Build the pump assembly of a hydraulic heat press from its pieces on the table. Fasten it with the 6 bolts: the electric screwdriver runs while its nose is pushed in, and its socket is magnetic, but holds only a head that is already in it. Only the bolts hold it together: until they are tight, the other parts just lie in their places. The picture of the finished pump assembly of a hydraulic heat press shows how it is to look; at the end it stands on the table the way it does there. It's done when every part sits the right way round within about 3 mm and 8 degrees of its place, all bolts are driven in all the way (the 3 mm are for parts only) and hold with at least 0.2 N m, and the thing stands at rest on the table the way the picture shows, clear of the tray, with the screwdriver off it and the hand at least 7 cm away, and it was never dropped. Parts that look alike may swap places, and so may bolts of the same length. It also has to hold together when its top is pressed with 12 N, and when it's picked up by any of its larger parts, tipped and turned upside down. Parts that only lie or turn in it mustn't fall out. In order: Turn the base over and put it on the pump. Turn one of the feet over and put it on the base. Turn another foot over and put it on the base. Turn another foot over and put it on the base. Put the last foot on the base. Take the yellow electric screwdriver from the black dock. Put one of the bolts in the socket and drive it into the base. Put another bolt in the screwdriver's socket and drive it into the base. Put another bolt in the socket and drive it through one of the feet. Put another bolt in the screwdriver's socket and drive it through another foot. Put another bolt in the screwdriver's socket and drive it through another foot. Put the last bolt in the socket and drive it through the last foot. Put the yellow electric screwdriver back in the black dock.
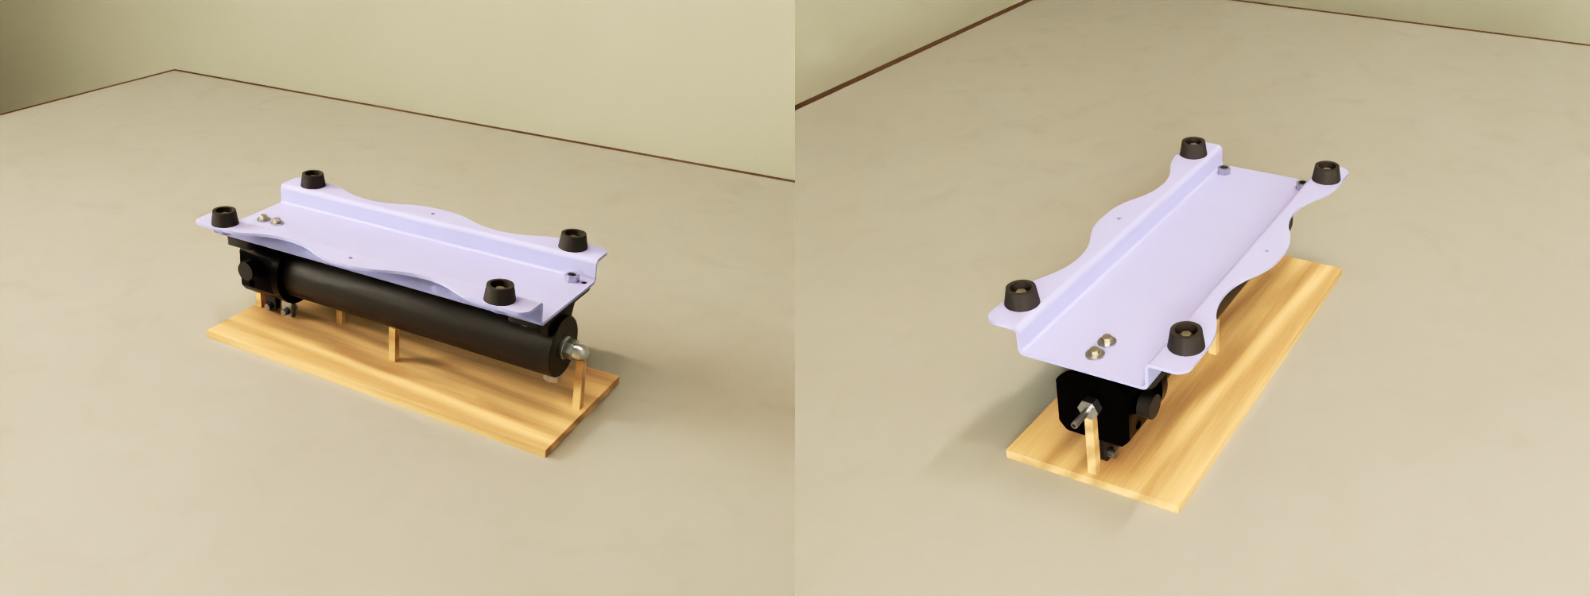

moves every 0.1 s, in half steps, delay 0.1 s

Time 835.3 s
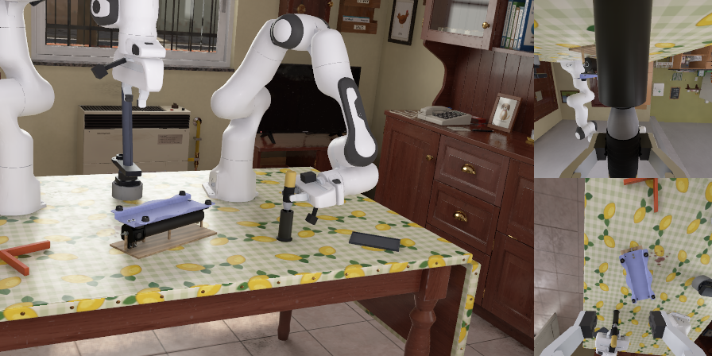C515 R428572653499600499440500580056e331508723 L528639713410518460541500409032e530527776

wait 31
L500502500
L499508502
L499512502
L500512500
L500512500
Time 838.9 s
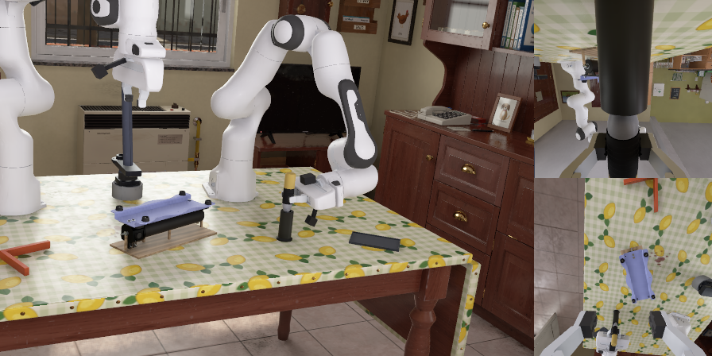C515 R428572653499600499440500580056e331508723 L527641713410518460541500409031e531528776

L500510500
L499506502
hold
L497502501
hold
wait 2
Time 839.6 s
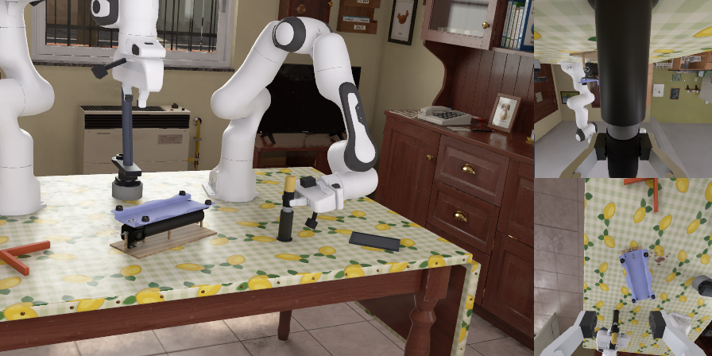C515 R428572653499600500440500580056e331508723 L528643713411519459541500409031e532529775

hold
hold
hold
L497500501502500501525
hold
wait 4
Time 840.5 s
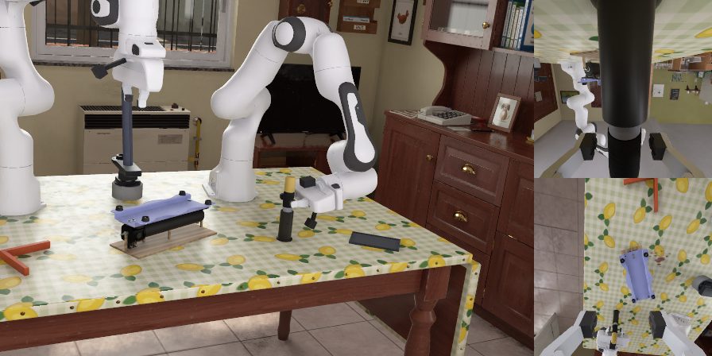C515 R428572653499600500440500580056e331508723 L527643713410519460541501409056e532529775

L505498503
L518496509
L535492515
L547488521
L551484523
L546486521
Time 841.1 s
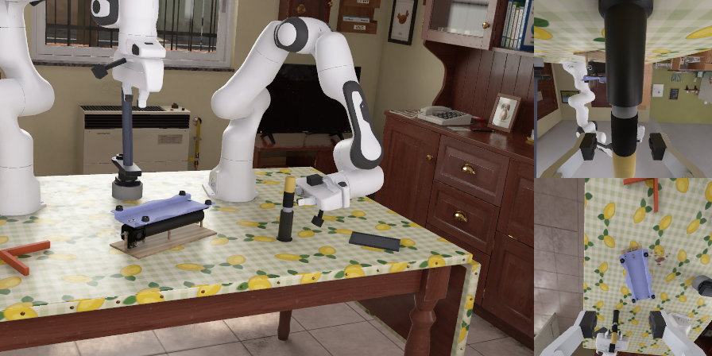C515 R428572653499600500440500580056e331508723 L535641717411519459541501409056e534529778

L533492514
L514496507
hold
L500500500
hold
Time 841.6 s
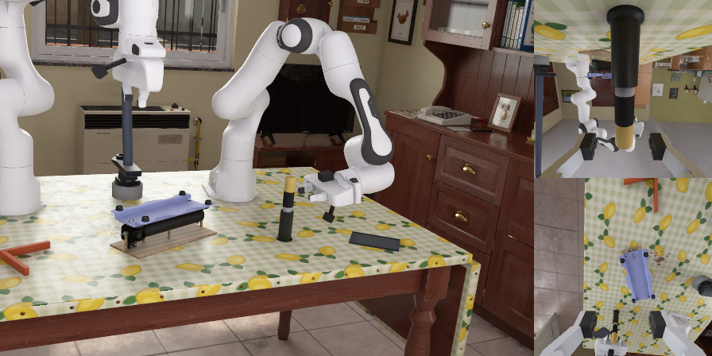C515 R428572653500600499440500580056e331508723 L541639719410519460541501409056e535530779

hold
hold
hold
hold
hold
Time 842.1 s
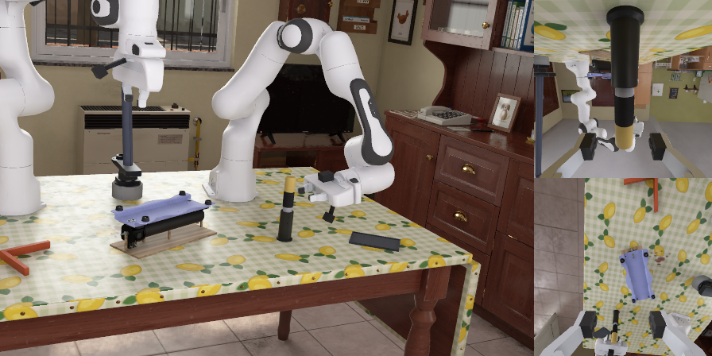C515 R428572653499600500440500580056e331508723 L541639719410519460541501409056e535530779

hold
hold
hold
hold
hold
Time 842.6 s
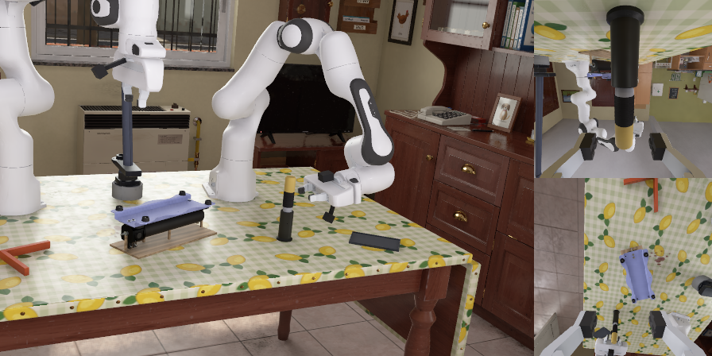C515 R428572653499600500440500580056e331508723 L541639719410519460541501409056e535530779

done
